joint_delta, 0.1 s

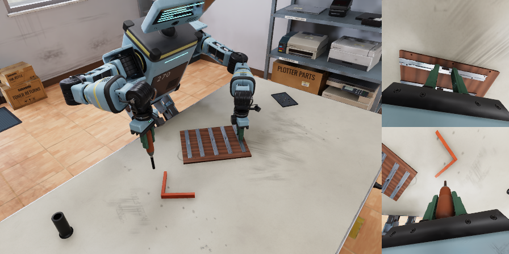R joints 144 72 -104 94 99 -99 7, 484 -472 215, -3 2 -100, 26 -97 -3, 31. L joints 109 0 -88 56 79 -85 -75, 591 -17 24, 0 0 -100, 75 -66 0, 30. Torso joints 360. Base. Camera 1162 -927 851, -57 58 -59, 74 67 -5

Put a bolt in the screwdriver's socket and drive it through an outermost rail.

R478462513530538515568469 L498500501500501499499500 T506 B500500500
